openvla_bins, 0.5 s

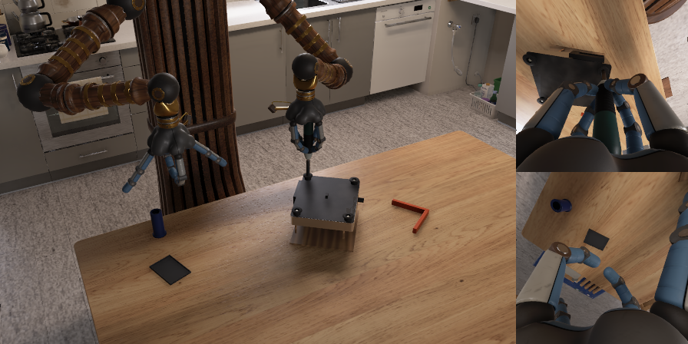R -236 24 1483, 4 86 52, 43 45 -78, 16, tips 0 -18 163, 146 0 157, 0 17 163, -144 0 160. L 163 -84 1728, 6 86 51, -64 -36 68, 22, tips 0 20 177, 13 -9 176, -14 -21 177, -25 13 176. Base. Camera 1832, -4 -86 -51

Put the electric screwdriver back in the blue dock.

128 128 128 128 128 128 21 128 128 128 128 128 128 128 128 128 128 128 128 128 107 115 128 128 128 8 128 128 128 128 128 128 128 128 128 128 128 128 128 128 128
